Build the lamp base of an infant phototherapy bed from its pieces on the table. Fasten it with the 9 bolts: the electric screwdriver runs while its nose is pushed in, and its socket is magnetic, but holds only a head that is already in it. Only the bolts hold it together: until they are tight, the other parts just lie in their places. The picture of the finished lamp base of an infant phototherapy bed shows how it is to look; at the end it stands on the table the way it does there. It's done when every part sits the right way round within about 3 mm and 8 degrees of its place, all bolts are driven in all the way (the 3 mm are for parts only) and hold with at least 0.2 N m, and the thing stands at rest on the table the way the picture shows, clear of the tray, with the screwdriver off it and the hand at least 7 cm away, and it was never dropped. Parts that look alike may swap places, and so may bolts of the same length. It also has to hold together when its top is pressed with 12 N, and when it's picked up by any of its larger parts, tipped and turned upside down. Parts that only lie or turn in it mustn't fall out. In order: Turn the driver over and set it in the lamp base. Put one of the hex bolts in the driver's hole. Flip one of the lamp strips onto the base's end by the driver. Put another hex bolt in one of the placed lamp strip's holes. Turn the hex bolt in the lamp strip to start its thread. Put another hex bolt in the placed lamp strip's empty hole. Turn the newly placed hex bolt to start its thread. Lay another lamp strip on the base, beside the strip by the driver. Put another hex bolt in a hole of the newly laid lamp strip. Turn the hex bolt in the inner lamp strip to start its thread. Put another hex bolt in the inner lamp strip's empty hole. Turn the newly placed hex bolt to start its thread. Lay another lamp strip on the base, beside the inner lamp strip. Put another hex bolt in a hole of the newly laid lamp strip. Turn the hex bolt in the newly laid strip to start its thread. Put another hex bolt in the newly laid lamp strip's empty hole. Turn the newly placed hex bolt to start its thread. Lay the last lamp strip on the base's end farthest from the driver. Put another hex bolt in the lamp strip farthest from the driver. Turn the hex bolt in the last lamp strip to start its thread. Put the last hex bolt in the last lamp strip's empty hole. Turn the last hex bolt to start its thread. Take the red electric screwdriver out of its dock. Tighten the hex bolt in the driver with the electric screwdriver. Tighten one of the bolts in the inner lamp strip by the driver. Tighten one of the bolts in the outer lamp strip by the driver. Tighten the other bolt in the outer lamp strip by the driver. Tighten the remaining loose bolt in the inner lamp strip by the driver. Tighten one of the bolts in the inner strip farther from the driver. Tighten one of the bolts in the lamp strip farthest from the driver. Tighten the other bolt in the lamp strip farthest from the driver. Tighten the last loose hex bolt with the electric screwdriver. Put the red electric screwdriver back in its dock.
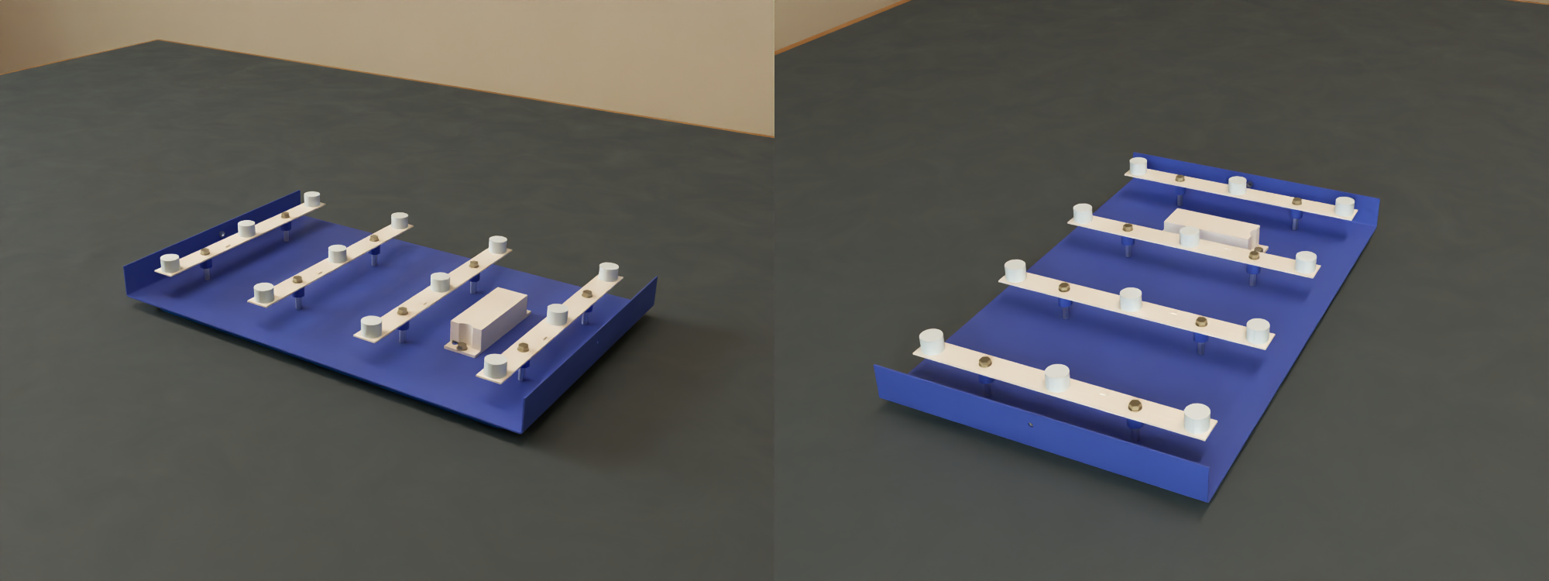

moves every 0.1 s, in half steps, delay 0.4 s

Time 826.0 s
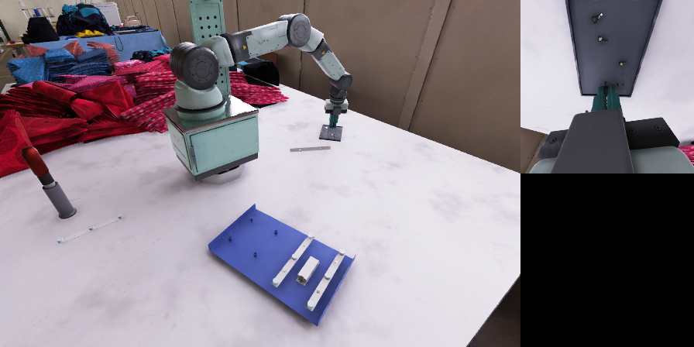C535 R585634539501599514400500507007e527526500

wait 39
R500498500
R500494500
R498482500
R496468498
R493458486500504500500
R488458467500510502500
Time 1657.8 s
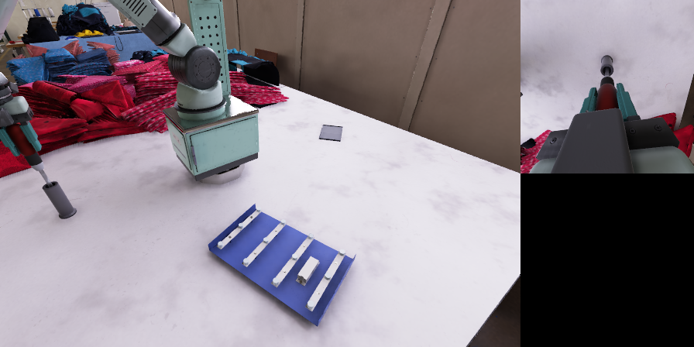C535 R346582398500600500414500449035e406470414

R500508502
hold
R500498500
hold
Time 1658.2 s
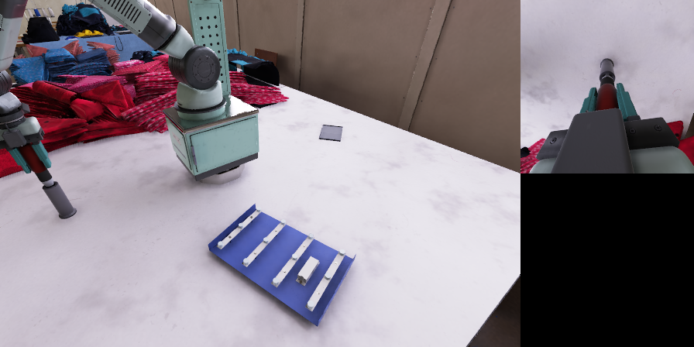C535 R346594398500600500414500449035e400476411

hold
hold
hold
hold
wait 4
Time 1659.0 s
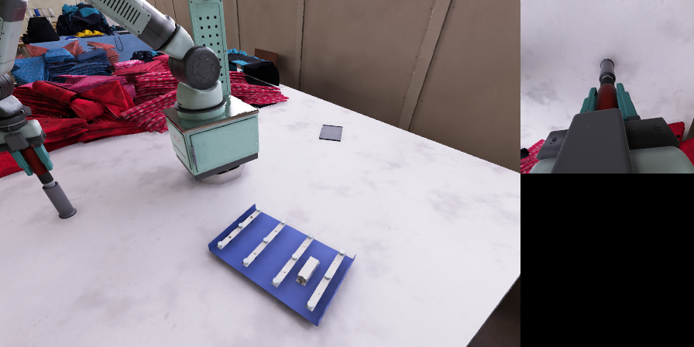C535 R346595398500600500414500449035e400476411

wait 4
R500500500
R500502500
R500504500
hold
R500502500
hold
hold
R500498500
hold
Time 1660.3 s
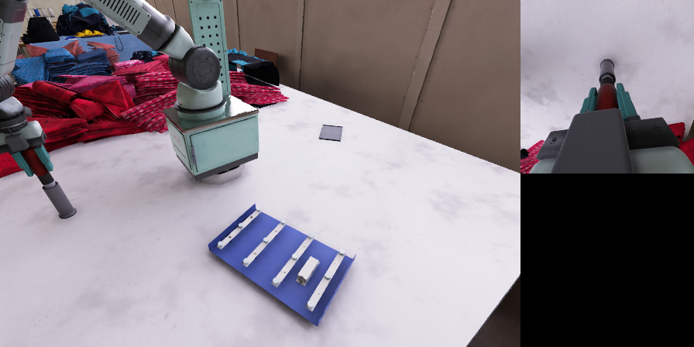C535 R346596398500600500414500449035e399477411

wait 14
R500500500500500500527
hold
hold
hold
hold
hold
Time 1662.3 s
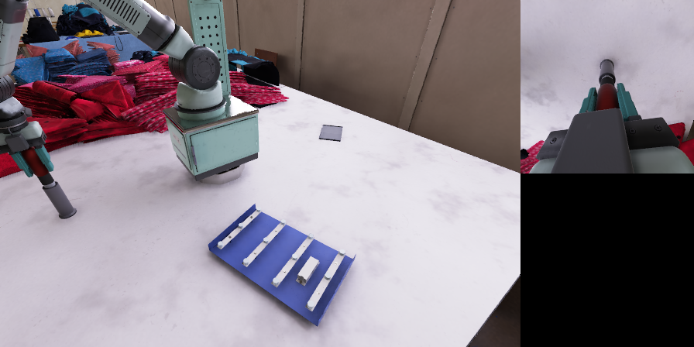C535 R346596398500600500414500449044e399477411

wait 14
R500496500
R500490500
R498476502
R498458502
R498438502
R500424500
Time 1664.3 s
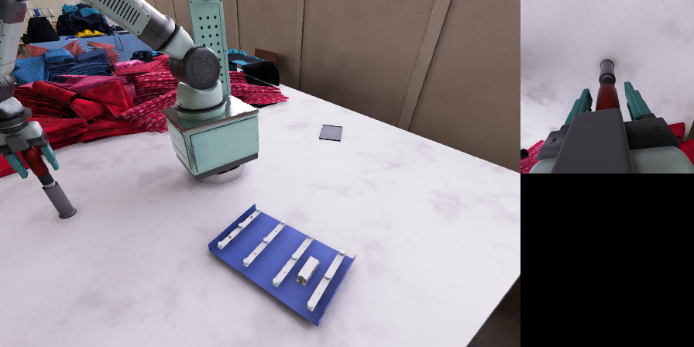C535 R346596398500600500414500449062e399477411

R502414498
R502414494
R502428498
R500448500
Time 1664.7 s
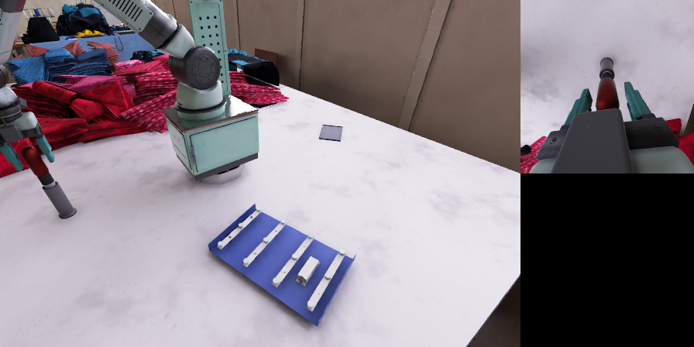C535 R346588398500600500414500449062e403473413

R500470502
hold
R500498500
hold
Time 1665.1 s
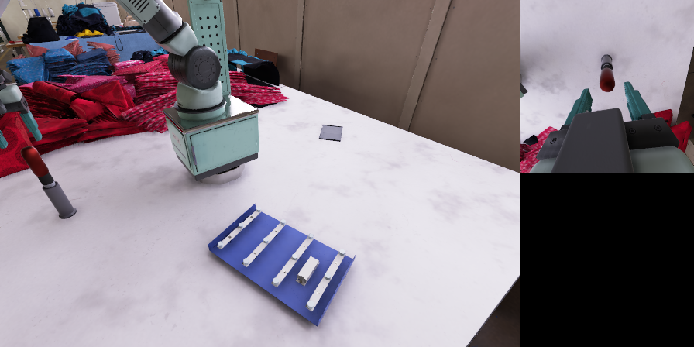C535 R346571398500600500414500449062e410466417

hold
hold
hold
hold
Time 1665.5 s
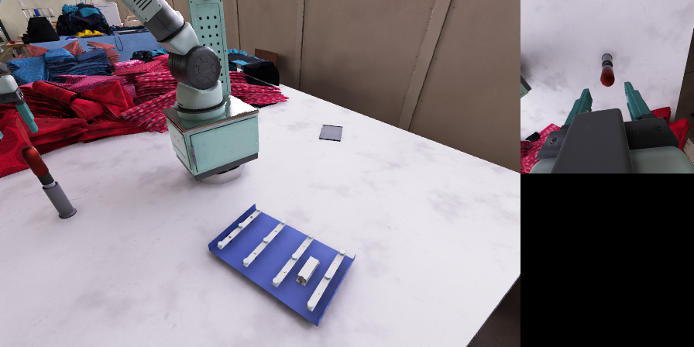C535 R346567398500600500414500449062e412465418

hold
hold
hold
hold
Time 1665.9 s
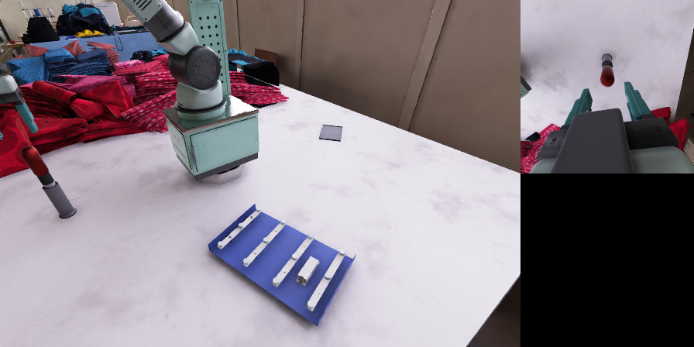C535 R346567398500600500414500449062e412465418

hold
hold
hold
hold
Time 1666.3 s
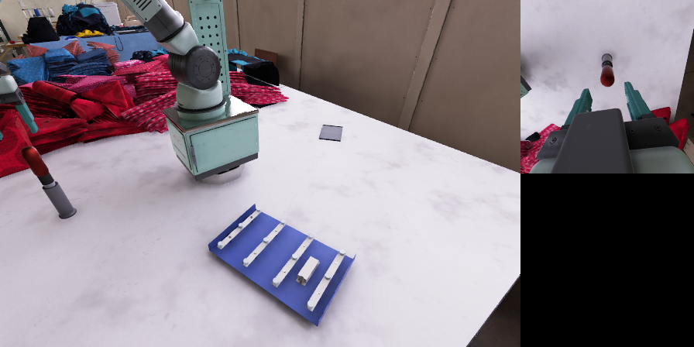C535 R346567398500600500414500449062e412465418

done
